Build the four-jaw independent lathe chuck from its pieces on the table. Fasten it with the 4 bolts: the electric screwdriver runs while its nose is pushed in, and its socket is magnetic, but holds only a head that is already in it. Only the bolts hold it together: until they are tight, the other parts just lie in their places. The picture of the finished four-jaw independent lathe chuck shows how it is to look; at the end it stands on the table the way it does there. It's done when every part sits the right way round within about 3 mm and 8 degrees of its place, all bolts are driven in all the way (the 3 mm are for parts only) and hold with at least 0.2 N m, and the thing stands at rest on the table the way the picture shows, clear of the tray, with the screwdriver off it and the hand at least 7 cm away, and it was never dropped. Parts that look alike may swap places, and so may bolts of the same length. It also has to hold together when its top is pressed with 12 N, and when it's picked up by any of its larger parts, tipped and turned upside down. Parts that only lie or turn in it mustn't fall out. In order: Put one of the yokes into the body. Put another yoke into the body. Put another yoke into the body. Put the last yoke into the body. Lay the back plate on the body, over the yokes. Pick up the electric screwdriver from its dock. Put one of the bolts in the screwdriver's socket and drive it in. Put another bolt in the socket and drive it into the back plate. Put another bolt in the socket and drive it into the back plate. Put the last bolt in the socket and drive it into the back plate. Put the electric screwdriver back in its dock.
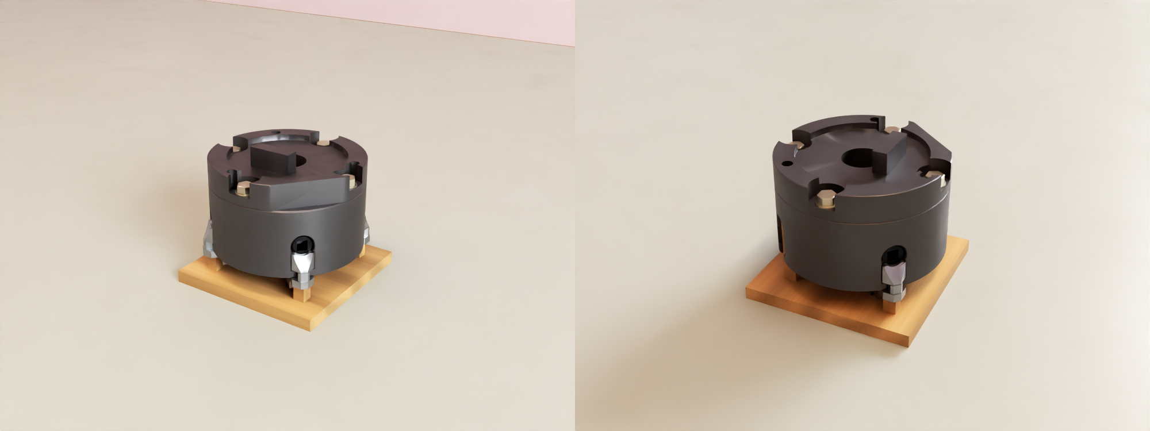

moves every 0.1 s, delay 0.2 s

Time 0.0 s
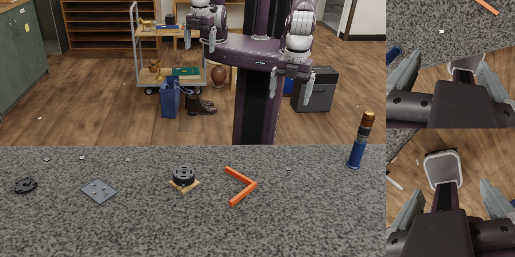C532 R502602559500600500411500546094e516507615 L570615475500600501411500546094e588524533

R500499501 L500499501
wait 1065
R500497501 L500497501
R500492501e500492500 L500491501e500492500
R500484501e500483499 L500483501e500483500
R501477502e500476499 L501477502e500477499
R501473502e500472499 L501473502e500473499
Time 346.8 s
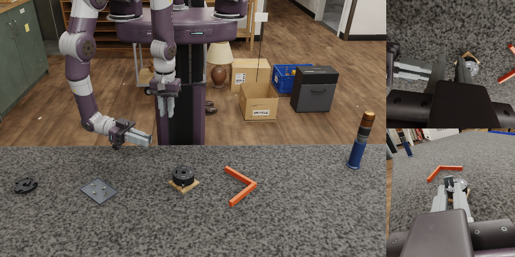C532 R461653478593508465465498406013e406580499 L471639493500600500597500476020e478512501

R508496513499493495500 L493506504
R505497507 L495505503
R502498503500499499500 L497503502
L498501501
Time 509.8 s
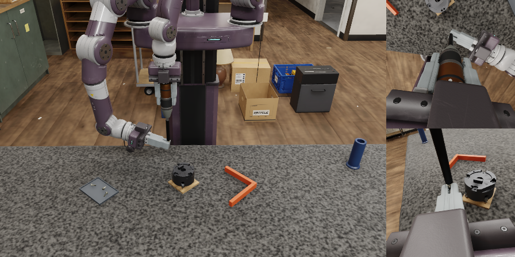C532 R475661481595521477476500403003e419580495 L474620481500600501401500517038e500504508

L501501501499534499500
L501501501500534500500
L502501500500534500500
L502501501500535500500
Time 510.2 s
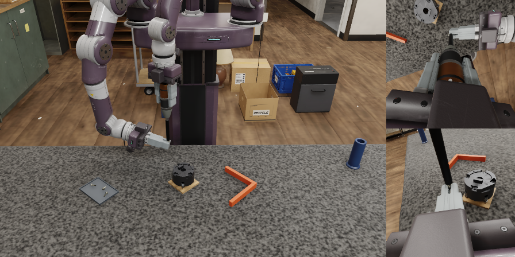C532 R475661481595521477476500403002e419580495 L474621481500600501423500564038e500504508

L502501502499535500500
L502501502499534500500
L501501501500534499500
L501501501500534500500
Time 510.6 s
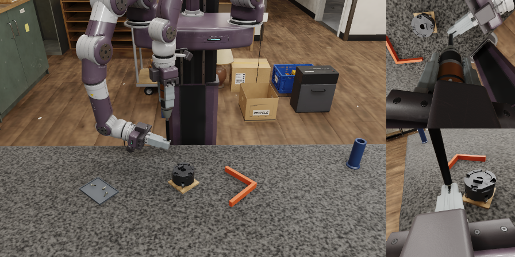C532 R475661481595521477476501403003e419580495 L474621481500600501465499594038e500504508

L501501501499533501500
L501499501500523501500
L501497501
L500497501
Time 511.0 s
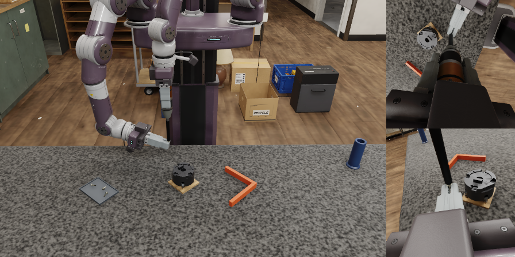C532 R475661481595521477476501403003e419580495 L474621481501600500510500600038e500504508

L500498502500500500500
hold
L501499501500500501500
hold
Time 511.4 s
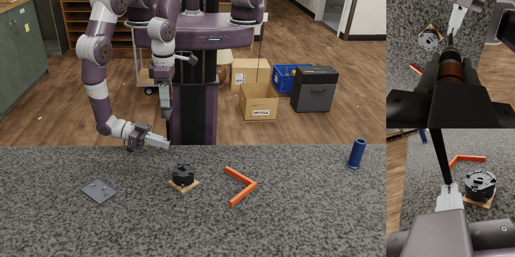C532 R475661481595521477476500403003e419580495 L474620481501600500511500599038e499504508

hold
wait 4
L501497501
hold
hold
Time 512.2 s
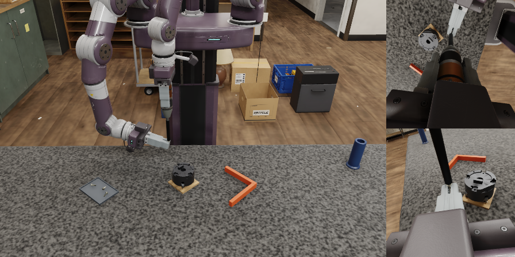C532 R475661481595521477476500403003e419580495 L474620481501600500511500599038e500504508

hold
L501499501
L501500501500498500500
L502500501500487500500
L502500502500474500500
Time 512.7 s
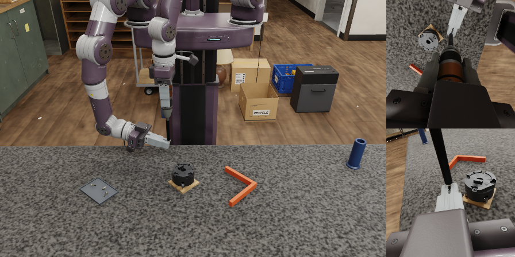C532 R475661481595521477476500403003e419580495 L474620481501600500511499599038e500504508

L502500502500467500500
L501500503500466500500
L500500502500466500500e496500497
L499499501500466500500
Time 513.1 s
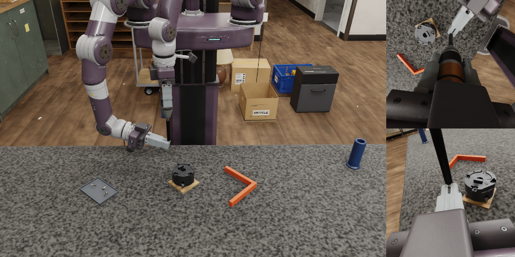C532 R475661481595521477476500403003e419580495 L475621481501600500471500596038e500504508

L500499500500466500500
L502500501500466501500
L502499501500466501500
L501499502500466500500
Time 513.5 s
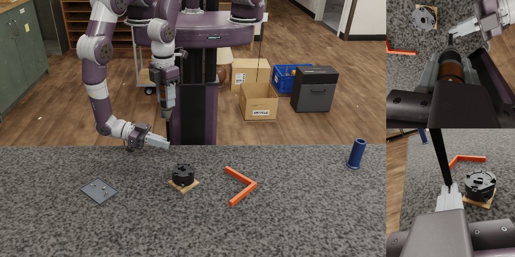C532 R475661481595521477476500403002e419580496 L474621481501600501427500569038e499504507

L501499502500466500500
L501499502500466500500
L501499501500466500500
L501500501500468500500
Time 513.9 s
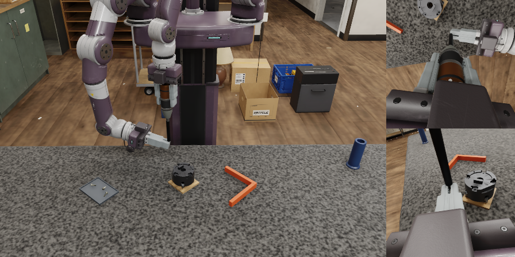C532 R475661481595521477476500403003e419580496 L475621481501600501403500523038e499504507

L501500501500479500500
hold
hold
hold
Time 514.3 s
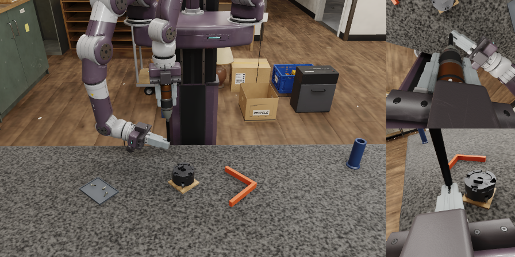C532 R475661481595521477476500403003e419580496 L474621481501600501401501485038e499504507

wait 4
L501498501
L501497501
L501497501
hold
hold
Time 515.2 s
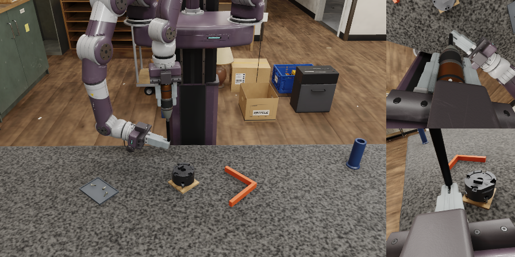C532 R475661481595520477476500403003e419580496 L474621481501600501401501485038e499504507

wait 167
R501500501500500501515
R501500501500500501510
hold
hold
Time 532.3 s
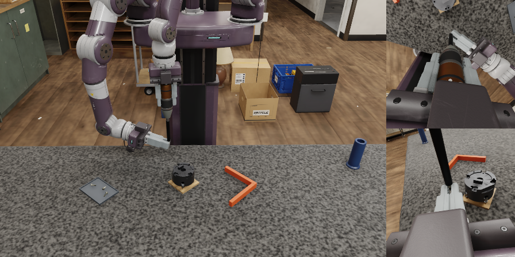C532 R475661481595521477476500403016e419580495 L474621481501600501401501485038e499504507

R500499501
R498498502
R495498501499501500500 L503498501
R490498497500504500500 L505498500
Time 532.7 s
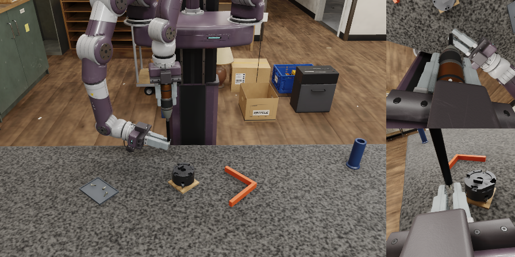C532 R474661481595521477476500403013e419580496 L474621481501600501401501485038e499504507

R485497491501506501500 L507499498
R480497484503510504500 L510500495
R475499478506513506513 L513501492
R472501473510516508500 L517501489
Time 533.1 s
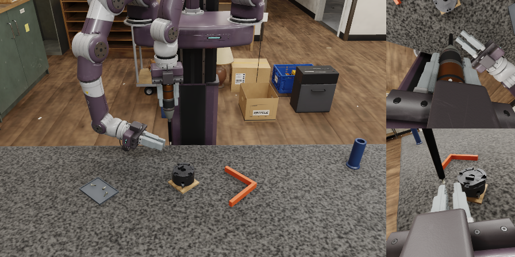C532 R467660477592524468467501406013e415577497 L477621479501600501401501485038e501504506

R469502470513519509500 L520502487
R467503468516522510500 L522504485
R465505468520525511500 L522505484
R464506471522527510500 L520506486
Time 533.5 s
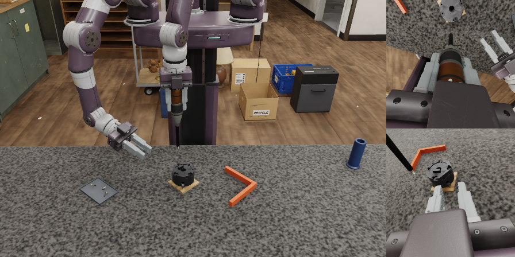C532 R453661463576543451441512420026e411568495 L485623473500600501401500485038e505505501

R462506476522528509500 L517507488
R461505481522530508500 L513506491
R460504486522532507500 L510505494499499500500
R460504491521533506500 L506505498
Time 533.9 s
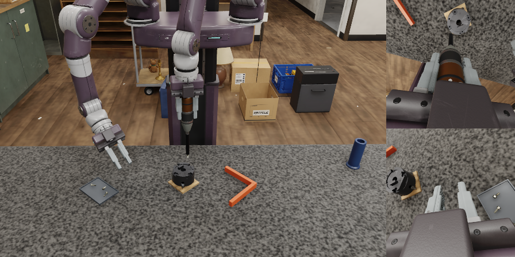C532 R436664452545569444412524459026e413555490 L492627467500600501401501485038e509509496

R461504496521535505500 L503503500
R464504500520537503500 L502501500
R469504503519539501500
R476504507519541499500
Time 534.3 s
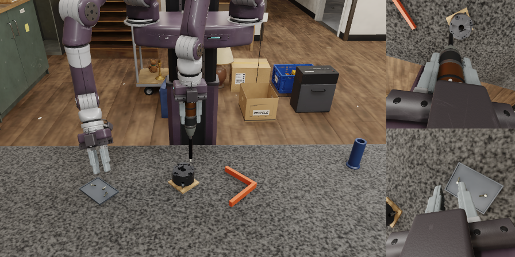C532 R419667449513588453404523516026e417547487 L494629466500600501401501485038e510510495

R483503510518543497500
R492503511517544495500
R499504510515544493500
R501506508513542494500
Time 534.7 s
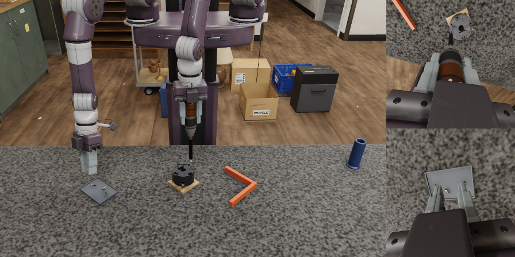C532 R411669453495597477436514575026e421545483 L494629466500600501401501485038e510510495

R501508507511537496500
R504510505508529496500
R508512504506521495500
R508513502503514496500
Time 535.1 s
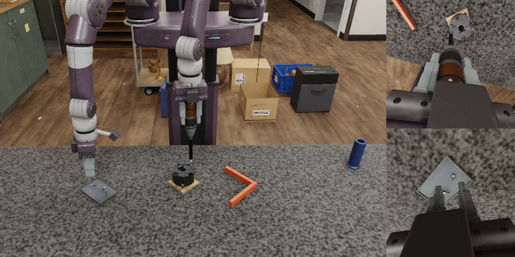C532 R412673456496600497487503599026e423550481 L494629466500600501401501485038e510510495

R506513501501507498500
R503511500500503499500
R501508501
R500504501
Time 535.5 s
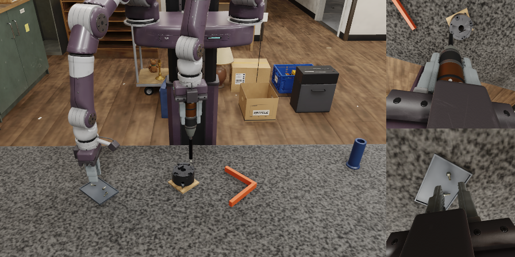C532 R414679456500600501501499600026e423556480 L494629466500600501401501485038e510510495

hold
R501499501
hold
hold
hold
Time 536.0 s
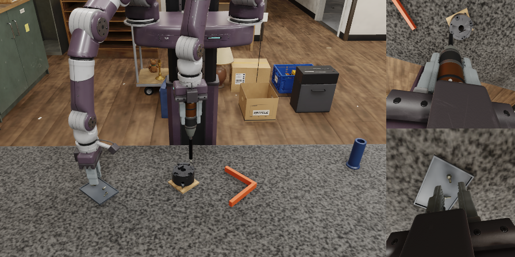C532 R414680456500600501501499600026e423558481 L494629466500600501401501485038e510510495

hold
hold
hold
hold
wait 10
